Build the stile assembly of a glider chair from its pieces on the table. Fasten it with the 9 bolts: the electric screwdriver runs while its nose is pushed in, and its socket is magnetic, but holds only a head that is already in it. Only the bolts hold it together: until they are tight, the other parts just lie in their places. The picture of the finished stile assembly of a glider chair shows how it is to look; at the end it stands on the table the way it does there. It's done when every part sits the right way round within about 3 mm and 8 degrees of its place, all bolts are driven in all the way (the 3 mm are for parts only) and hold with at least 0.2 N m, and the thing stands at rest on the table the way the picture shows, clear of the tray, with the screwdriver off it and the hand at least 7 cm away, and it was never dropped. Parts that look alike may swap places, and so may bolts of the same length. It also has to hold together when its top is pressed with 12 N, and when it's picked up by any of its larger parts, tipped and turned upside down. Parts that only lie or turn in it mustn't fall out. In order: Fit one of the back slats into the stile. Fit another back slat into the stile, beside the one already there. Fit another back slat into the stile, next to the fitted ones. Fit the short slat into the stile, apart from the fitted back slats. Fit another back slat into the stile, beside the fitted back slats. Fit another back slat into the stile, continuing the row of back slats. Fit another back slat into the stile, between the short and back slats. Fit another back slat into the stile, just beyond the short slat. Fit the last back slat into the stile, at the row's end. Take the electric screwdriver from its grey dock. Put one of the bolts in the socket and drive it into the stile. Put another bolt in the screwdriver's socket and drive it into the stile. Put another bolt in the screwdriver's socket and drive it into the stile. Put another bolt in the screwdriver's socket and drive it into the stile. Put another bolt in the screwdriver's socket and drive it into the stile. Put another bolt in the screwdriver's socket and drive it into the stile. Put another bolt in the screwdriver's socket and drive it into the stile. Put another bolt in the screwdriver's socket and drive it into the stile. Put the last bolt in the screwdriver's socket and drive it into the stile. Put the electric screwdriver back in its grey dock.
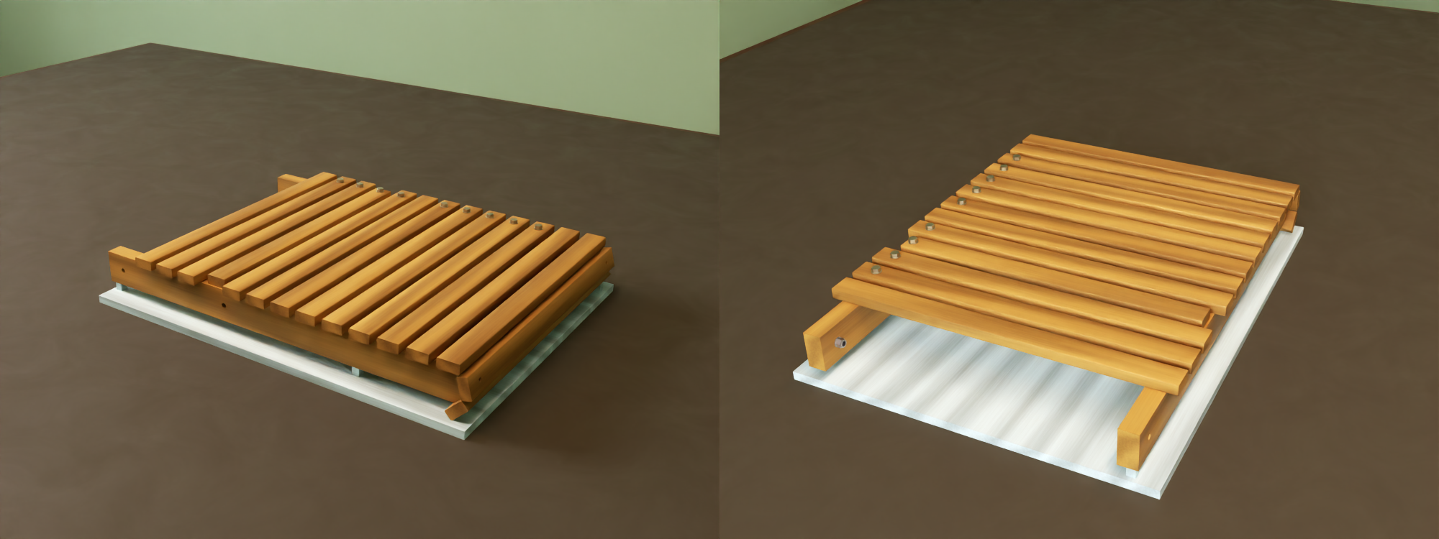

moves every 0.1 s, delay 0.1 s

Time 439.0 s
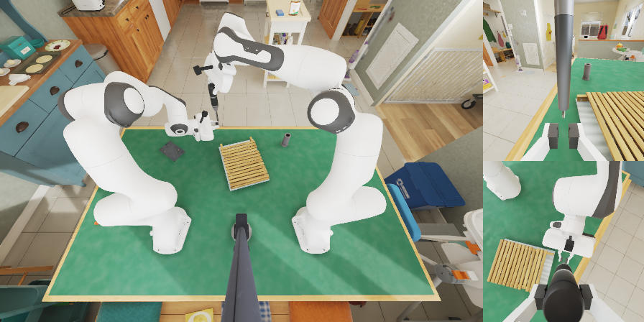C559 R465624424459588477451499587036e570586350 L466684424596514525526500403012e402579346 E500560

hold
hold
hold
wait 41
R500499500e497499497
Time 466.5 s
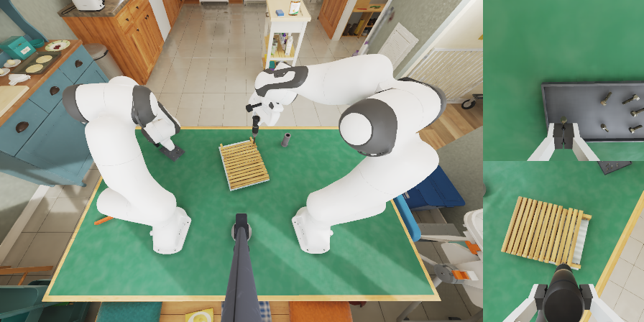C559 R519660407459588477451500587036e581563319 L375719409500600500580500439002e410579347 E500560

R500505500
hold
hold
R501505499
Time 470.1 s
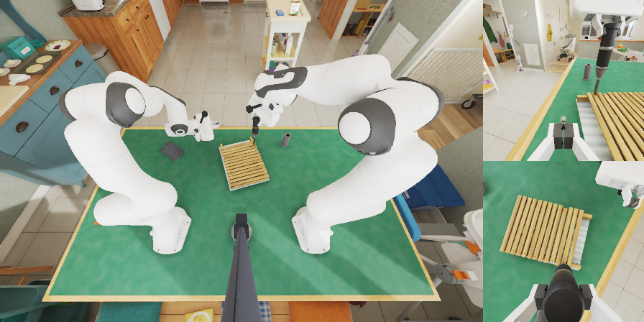C559 R520662407459588477450500587036e581563320 L466684425596513526526500403002e403579346 E500560

R500506499
hold
hold
hold
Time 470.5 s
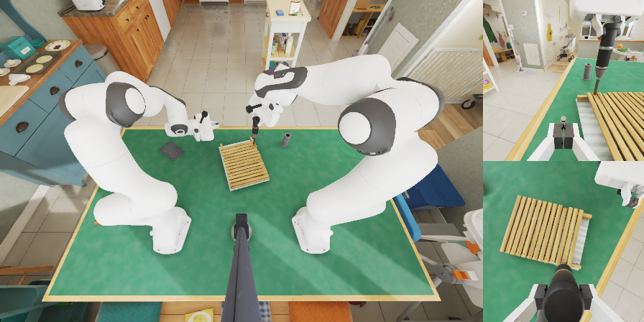C559 R520662407459588477451500587036e581563320 L466684424596513526526500403002e403579346 E500560

R500505499
R500504500
R499502501499500499500
R498501503498500498500
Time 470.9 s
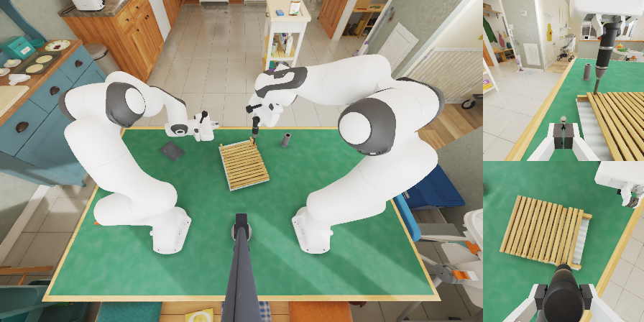C559 R520662407459588477451500587036e581563319 L466684424596513526526500403002e403579346 E500560

R496501506497500497500
R494502509495500497500
R494503512493500496500
R494504512493500496500
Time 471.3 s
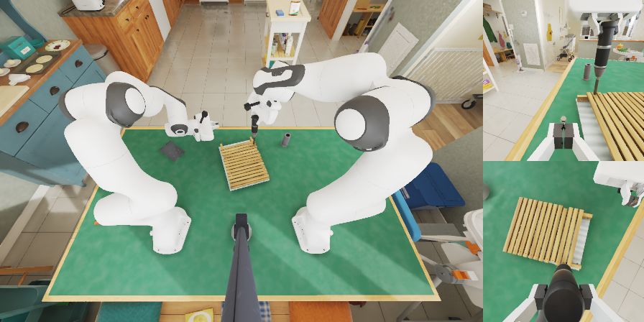C559 R518661409462588473451505587036e580565324 L466684424596513526526500403002e403579346 E500560

R493505512493500496500
R493505513493500495500
R492505513493500495500
R493506512493500496500
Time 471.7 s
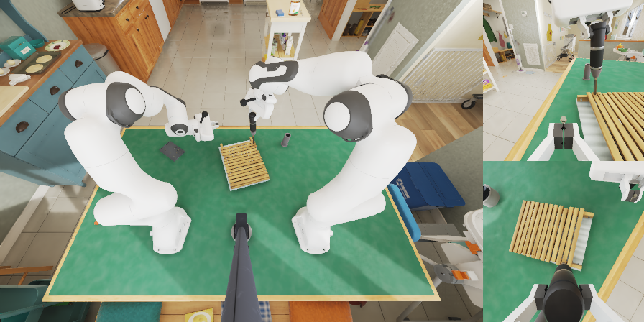C559 R515661416468587462451519585036e578571334 L466684424596513526526500403002e403579345 E500560

R493506512493500496500
R493506511493500496500
R494506509495500497500
R496505506496500498500
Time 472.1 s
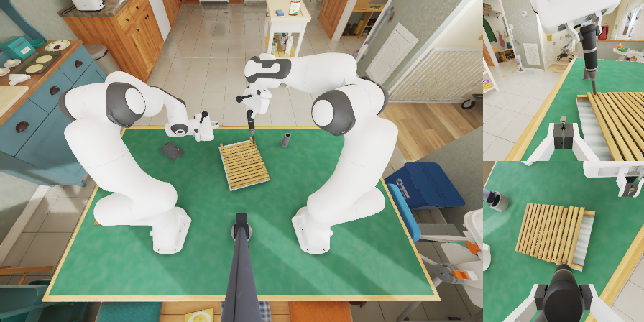C559 R512663421474584453453531582036e576579344 L466684424596513526526500403002e403579345 E500560

R498503503
R499502501 L500500500
R499500500
R500498500500500500500
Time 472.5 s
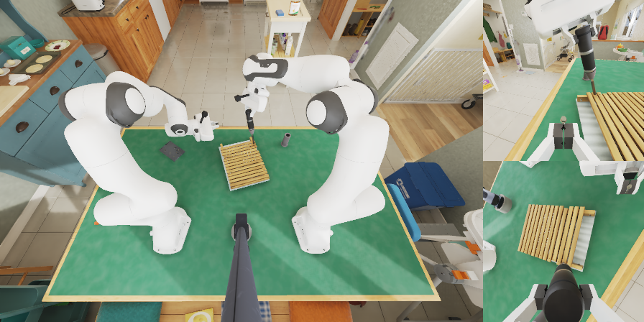C559 R511664423475583449453536581036e574582348 L466684424596513526526500403002e403579346 E500560

R500494500
R498489500
R492480500502500501500
R486473501503500502500
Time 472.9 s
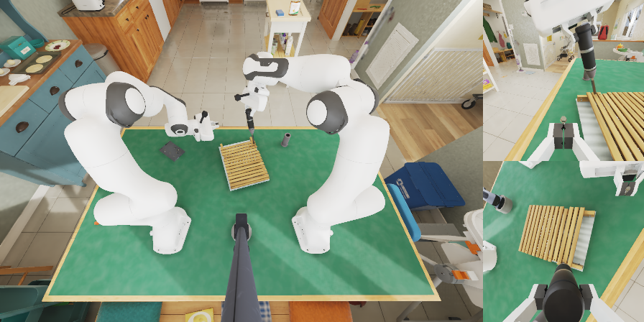C559 R511663423475583449453536581036e575582347 L466684424596513526526500403002e403579345 E500560

R475467501505500503500
R467466500506500504500
R460466500507500505500
R460466501508500505500
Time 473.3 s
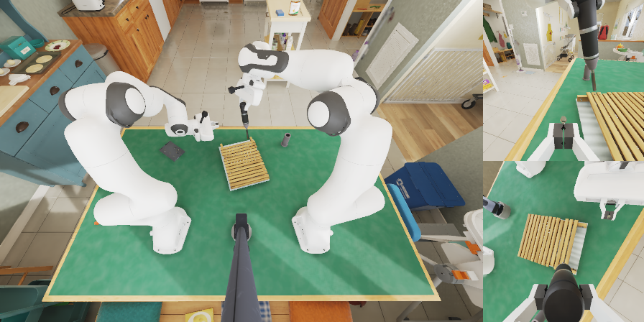C559 R500650423471585455452528583036e573580344 L466684424596513526526500403002e403579346 E500560

R458468501507500505500
R457467502507500505500
R458468502507500504500
R459468501508500504500
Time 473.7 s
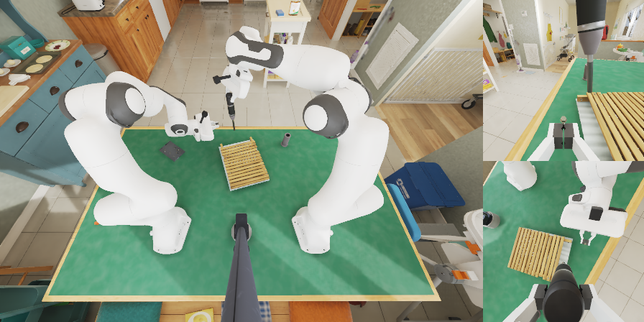C559 R485637423466587464451517585036e568580343 L466684424596513526526500403002e403579345 E500560

R463471500508500505500
R469476500507500504500
R479488500505500503500
R488500500
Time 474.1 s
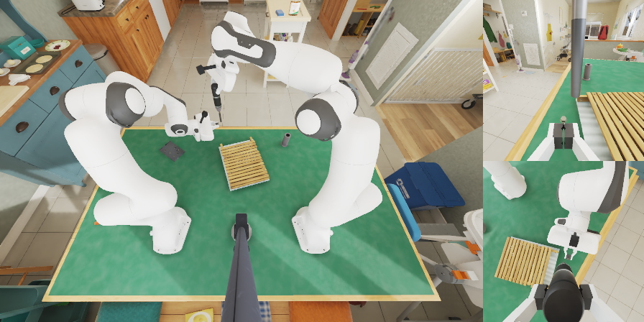C559 R468625424461588473450504586036e562583343 L466684424596513526526500403002e403579346 E500560

R497506501
R500507500
hold
hold
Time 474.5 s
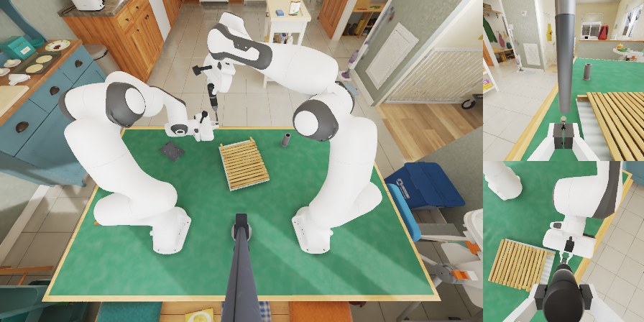C559 R464625424460588476450500586036e561584344 L466684424596513526526500403002e403579345 E500560

hold
hold
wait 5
R500500501
R501502501
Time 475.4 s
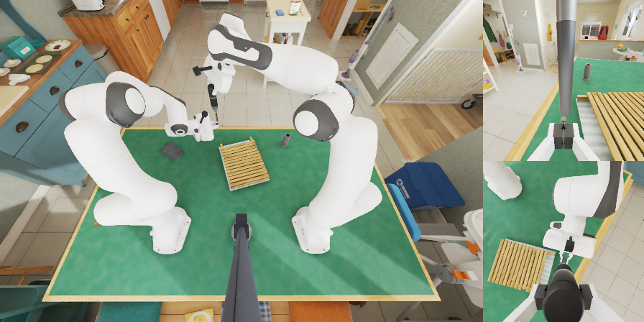C559 R464626424460588476450500587036e562583343 L466684424596513526526500403002e403579345 E500560

R501504501
R501505501
R501505501 L500499500
R501505501
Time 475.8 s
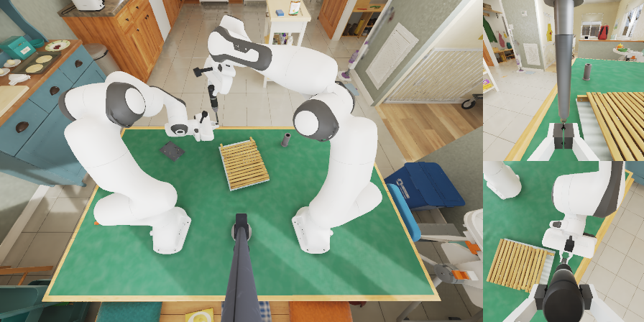C559 R464627424460588476450500587036e562584344 L466684424596513526526500403002e403579345 E500560

R501503501
R500503500
R500504500
R500505500
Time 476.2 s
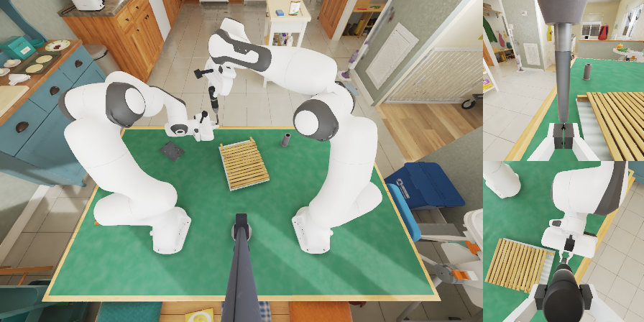C559 R464629424460588476450501587036e562584344 L466684424596513526526500403002e403578345 E500560

R500506500
R500506500
R500507500
R500507500
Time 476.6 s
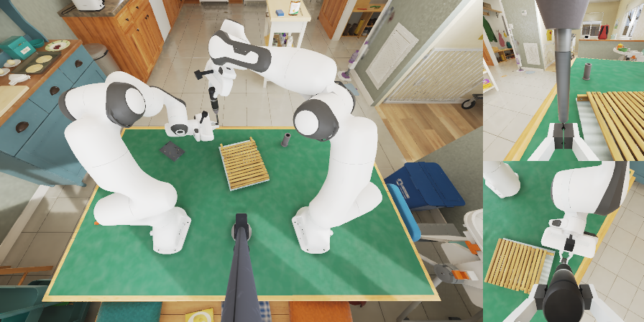C559 R464630424459588476450501587036e562584344 L466685424596514526526500403001e403579346 E500560

R500507500
hold
hold
hold
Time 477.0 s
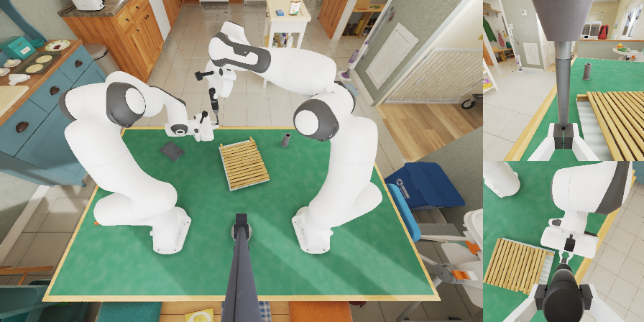C559 R464631424459588476450501586036e562584344 L466685424596514526526500403001e403579346 E500560

R500503500
R500500500
R500499500
R500499500
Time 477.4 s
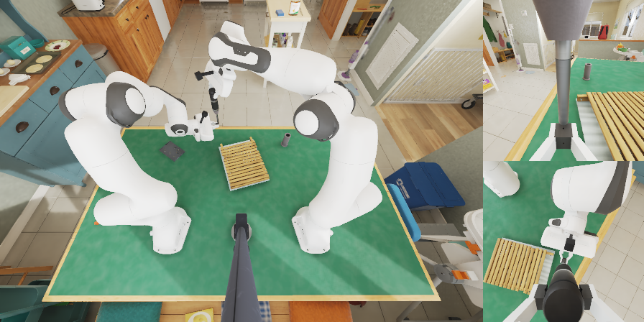C559 R464631424460588476450500587036e562584344 L466684424596514526526500403000e403579346 E500560

L500500500
hold
R500499500500500500500 L500500500
hold
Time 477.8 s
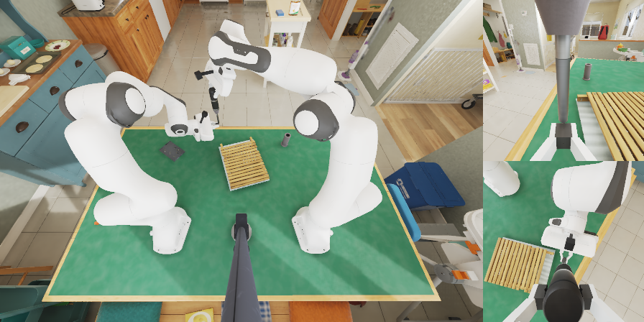C559 R465630424460589477450501587036e562583344 L466684424596513526526500403000e403579346 E500560

hold
hold
hold
L500500500500500500514
L500500500500500500512
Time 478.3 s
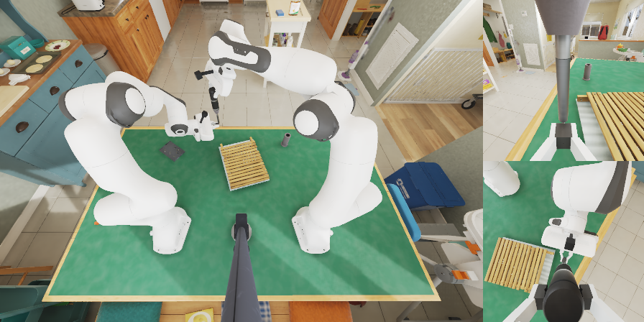C559 R465630424460589477450501587036e562584344 L466684424596513526526500403000e403579346 E500560

hold
hold
hold
R500495500
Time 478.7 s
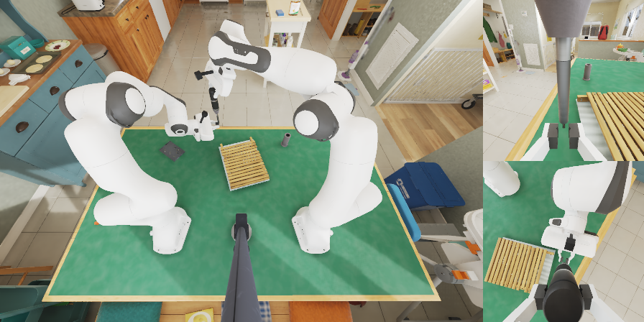C559 R465630424460589476450501587036e562584344 L466684424596513526526500403012e403579346 E500560

R500491500
R500488500
R500486500
R499486501500500501500
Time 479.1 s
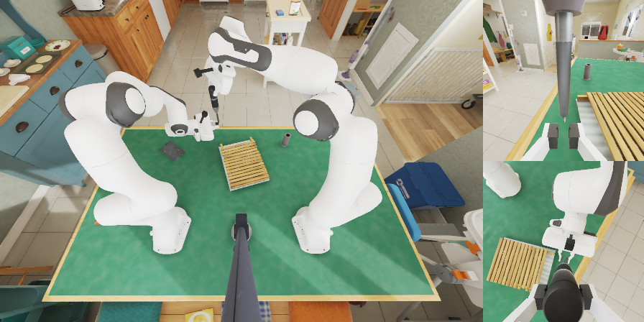C559 R465628424460589476450501587036e562584344 L466684424596513526526500403012e403579346 E500560

R499488500
R500492500
R500495500
hold
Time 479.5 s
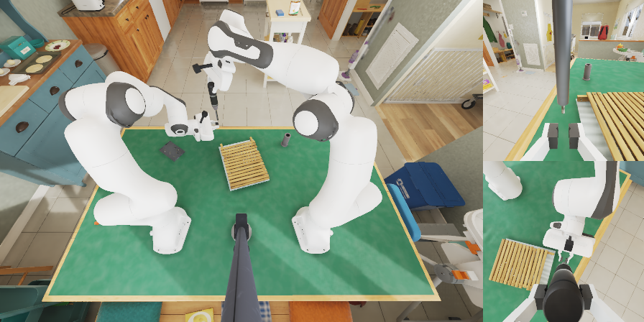C559 R464623424460588476450500587036e561584344 L466684424596513526526500403012e403579346 E500560

hold
hold
hold
hold
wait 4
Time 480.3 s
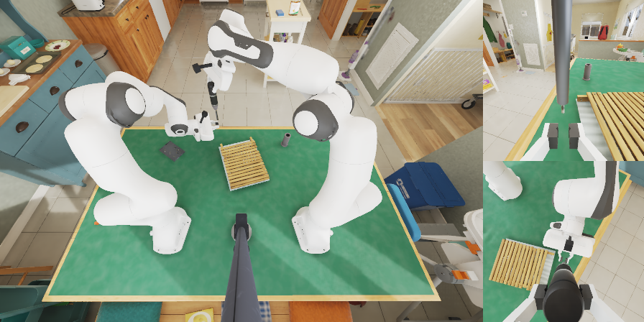C559 R464623424460588476450500587036e561584344 L466684424596513526526500403012e403579346 E500560

hold
hold
hold
hold
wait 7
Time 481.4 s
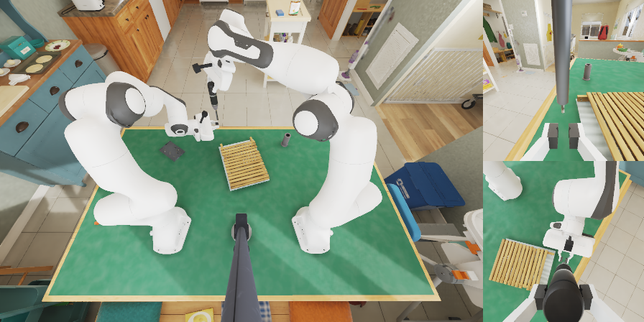C559 R464623424460588476450500587036e561584344 L466684424596513526526500403012e403579346 E500560

hold
hold
hold
hold
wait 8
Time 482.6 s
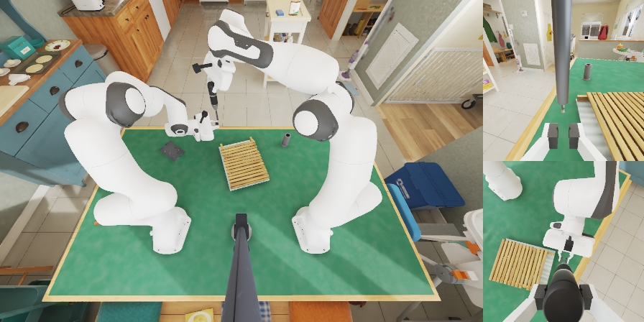C559 R464623424460588476450500587036e561584344 L466684424596513526526500403012e403579346 E500560

hold
hold
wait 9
R501499500 L498499499
R503498499 L494499498
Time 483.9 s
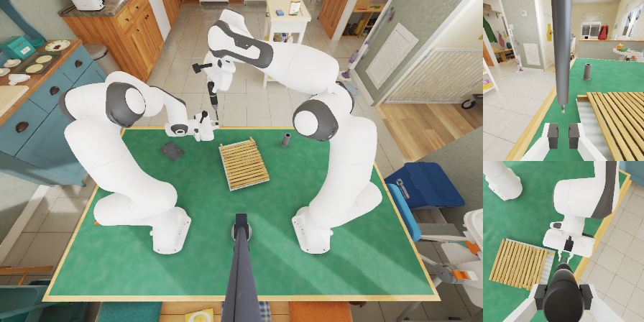C559 R464623424460588476450500587036e561584344 L466684424596513526526500403012e403579346 E500560

R508499497 L488499497500500502500
R516502494 L480501494499500505500
R526508491 L472503492498500509503
R535513487 L465507490497500515500
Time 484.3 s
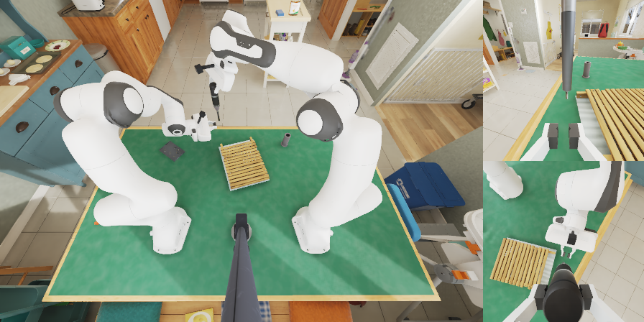C559 R467623423459588476450500587036e564580342 L462684423595515526526500403012e402577343 E500560

R541516484 L461510489496501520495
R543517482 L458514488496501524500
R544518483 L457517487495501527500
R544518483 L457519487494502528500
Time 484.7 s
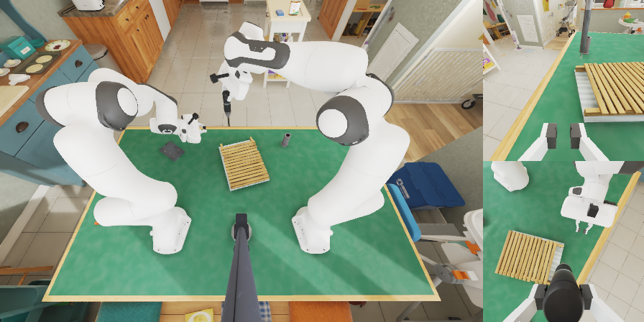C559 R484631417459588477450499587036e573570331 L444688418587542524525502403011e403571336 E500560

R544517483 L456520487494502529500
R544517482 L457522487494502529500
R544517482 L457522488494502529500
R542518483 L456525487494502529500
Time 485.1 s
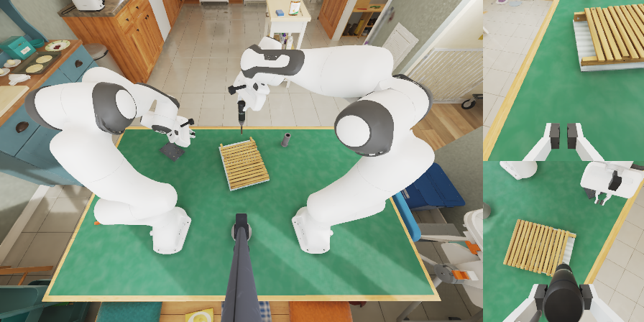C559 R502639409459588477450499587036e579563319 L426697413564575517522503402008e405568331 E500560

R536519486 L455526487494502528500
R528520490 L455527487494502528500
R518519493 L459525488494502527500
R510516496 L464523489495502524500
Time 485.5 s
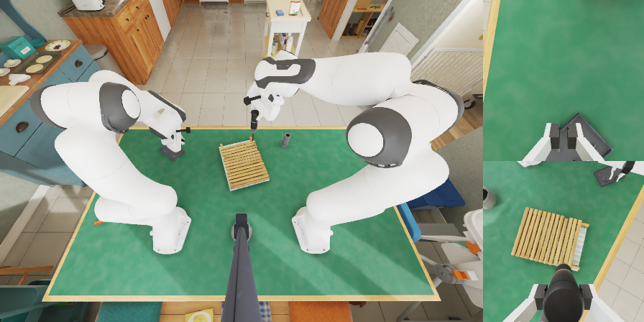C559 R517647403459588477450499587036e582561311 L409706408535593509518502402008e407570334 E500560

R504511498500500500500 L471519491496501519500
R501507500 L480514494497501514500
R500503500 L489508497499501508500
R499501500
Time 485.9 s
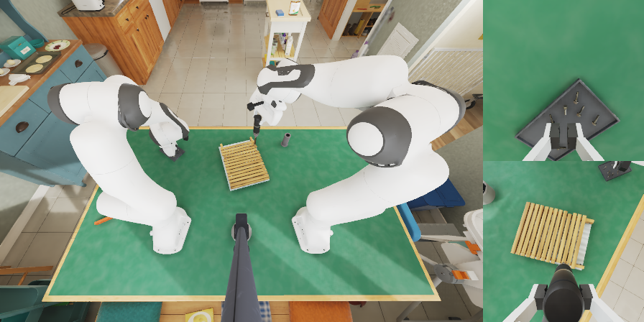C559 R521653402459588477450500587036e582561311 L394715403503600501515500401008e411573339 E500560

hold
R500499500 L501500500500500501500
hold
hold
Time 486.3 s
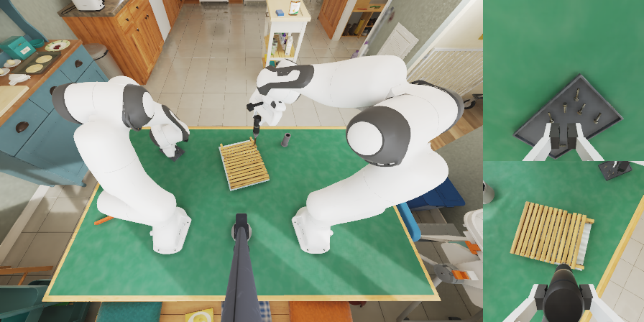C559 R520654402459588477450500587036e582561311 L393716403500600501515501401008e412574340 E500560

hold
hold
hold
hold
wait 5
